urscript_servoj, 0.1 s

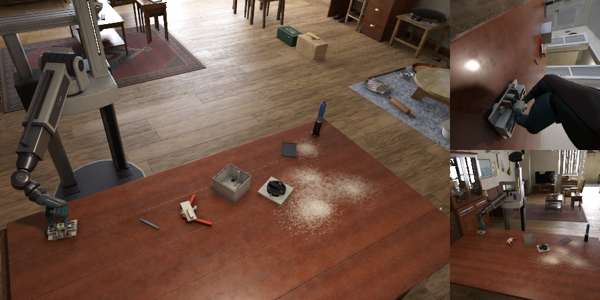R joints 31 68 99 61 -58 -151, 656 -195 802, 65 -16 -74, 25 97 1, 3, tips 15 31 122, 15 67 123, 7 32 70, -8 28 64, -17 31 56. Torso joints 678. Base. Camera 1652 -25 1919, -65 38 -66, 47 88 3
servoj([0.5374, 1.1834, 0.099, 1.0629, -1.0067, -2.6397])
rq_move(245)
set_thumb([0.015, 0.031, 0.122])
set_index([0.015, 0.067, 0.123])
set_middle([0.007, 0.032, 0.070])
set_ring([-0.008, 0.028, 0.064])
set_little([-0.017, 0.031, 0.056])
set_torso([0.678])
set_base([0.000, 0.000, 0.0000])

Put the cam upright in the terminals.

rq_move(255)
set_thumb([0.015, 0.032, 0.122])
set_ring([-0.008, 0.028, 0.063])
set_little([-0.016, 0.031, 0.057])
